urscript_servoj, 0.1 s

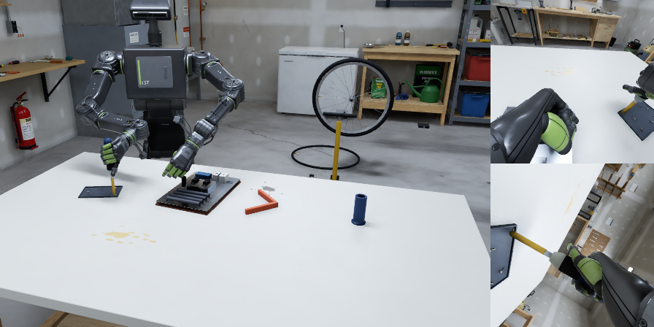R joints 57 10 -76 71 -18 -91 10, 633 -156 910, 30 -92 -26, 94 33 -7, 0, tips 65 97 77, 22 31 74, 5 28 63, -11 28 59, -27 38 70. L joints 75 30 -95 58 119 -31 13, 638 96 857, -17 -62 -77, -98 15 10, 0, tips 21 -44 80, 17 -47 124, 6 -44 74, -10 -40 66, -22 -38 60. Torso joints 422. Base. Camera 2140 318 1476, -93 5 -36, 5 100 0
servoj([1.0030, 0.1739, -1.3302, 1.2452, -0.3146, -1.5922, 0.1832]) # right
rq_move(255) # right
set_thumb([0.065, 0.097, 0.077]) # right
set_index([0.022, 0.031, 0.074]) # right
set_middle([0.005, 0.028, 0.063]) # right
set_ring([-0.011, 0.028, 0.059]) # right
set_little([-0.027, 0.038, 0.070]) # right
servoj([1.3035, 0.5248, -1.6667, 1.0128, 2.0707, -0.5385, 0.2343]) # left
rq_move(255) # left
set_thumb([0.021, -0.044, 0.080]) # left
set_index([0.017, -0.047, 0.124]) # left
set_middle([0.006, -0.044, 0.074]) # left
set_ring([-0.010, -0.040, 0.066]) # left
set_little([-0.022, -0.038, 0.060]) # left
set_torso([0.422])
set_base([0.000, 0.000, 0.0000])

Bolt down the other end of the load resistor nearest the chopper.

servoj([0.9985, 0.2178, -1.3434, 1.3025, -0.3147, -1.5261, 0.1700]) # right
rq_move(254) # right
set_thumb([0.064, 0.096, 0.080]) # right
set_index([0.021, 0.031, 0.070]) # right
set_middle([0.005, 0.031, 0.059]) # right
set_ring([-0.011, 0.030, 0.055]) # right
set_little([-0.027, 0.039, 0.068]) # right
set_thumb([0.022, -0.044, 0.080]) # left
set_middle([0.006, -0.043, 0.075]) # left
set_ring([-0.010, -0.040, 0.065]) # left
set_base([0.000, 0.000, -0.0003])
